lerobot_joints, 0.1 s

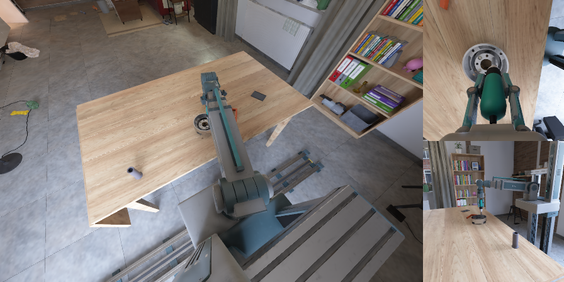R joints 17 96 33 33 0 -95 79, 551 -156 186, 1 0 -100, -99 12 -1, 34. Torso joints 630. Base. Camera 14 136 844, 45 -26 -85, -50 -87 0
{"j1.pos": 17.3, "j2.pos": 95.8, "j3.pos": 33.2, "j4.pos": 32.7, "j5.pos": 0.1, "j6.pos": -95.4, "j7.pos": 79.4, "grip.pos": 36, "t1.pos": 630.0, "forward.pos": 0.0, "left.pos": 0.0, "turn_left.pos": 0.0}

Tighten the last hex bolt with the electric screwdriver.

{"j1.pos": 17.3, "j2.pos": 96.0, "j3.pos": 33.7, "j4.pos": 33.2, "j5.pos": 0.1, "j6.pos": -95.7, "j7.pos": 79.4, "grip.pos": 0, "t1.pos": 629.8, "forward.pos": 0.0, "left.pos": 0.0, "turn_left.pos": 0.0}
